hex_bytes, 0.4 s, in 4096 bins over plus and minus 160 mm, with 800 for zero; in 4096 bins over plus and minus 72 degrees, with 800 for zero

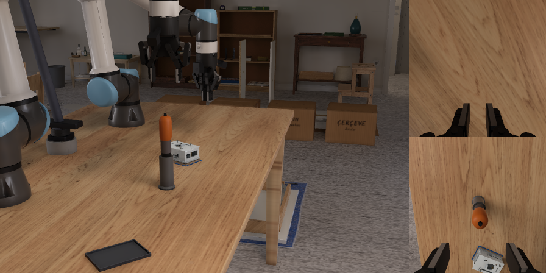R -103 207 1353, -1 100 1, -97 -1 26, 62. L 8 353 1846, 1 100 0, 71 0 -70, 18. Camera 524, 0 27 96, 100 0 0

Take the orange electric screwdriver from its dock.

7F98108AC800800800481801800800800800800CA0
